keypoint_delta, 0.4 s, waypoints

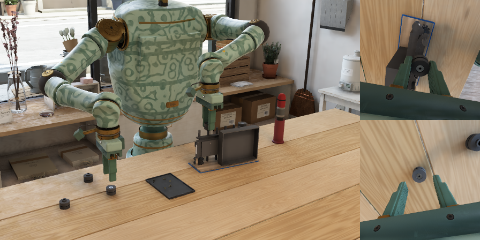R -205 610 1269, 0 100 0, -44 0 90, 46. L 106 536 1511, 1 100 0, -44 1 90, 29. Base. Camera 680, 0 32 95, 100 -1 0

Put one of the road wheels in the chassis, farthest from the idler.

R500500500 L499508500513501474488501526
